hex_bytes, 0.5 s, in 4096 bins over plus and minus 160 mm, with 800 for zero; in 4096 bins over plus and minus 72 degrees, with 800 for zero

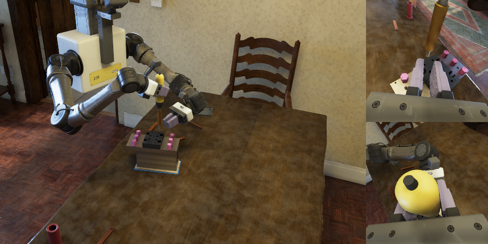R -61 651 1345, 68 47 57, 64 0 -76, 35. L -33 818 1369, -72 31 -62, -65 0 76, 15. Base. Camera 1046, 2 51 86, 100 -4 0

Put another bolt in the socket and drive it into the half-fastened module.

5DF804920800800800CA879980964A8016EA805D83800800800
